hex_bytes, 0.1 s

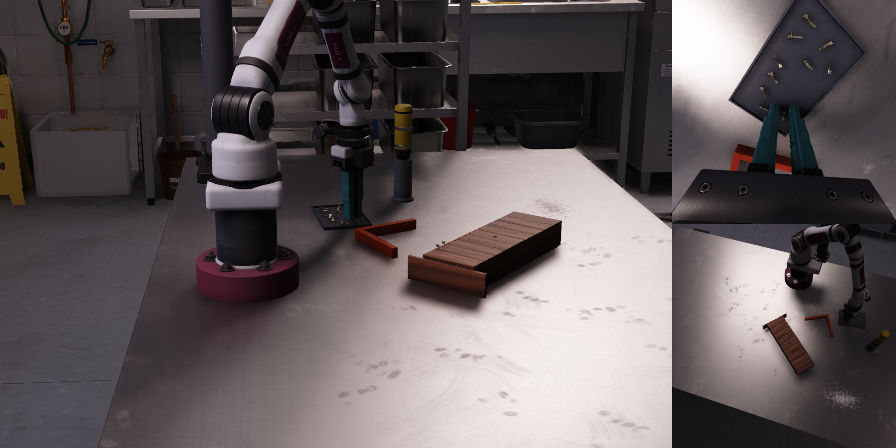R 29 599 1965, 0 100 0, 71 0 70, 12. Camera 621, 0 30 95, 100 1 0

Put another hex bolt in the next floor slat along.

803806820800800800D9A
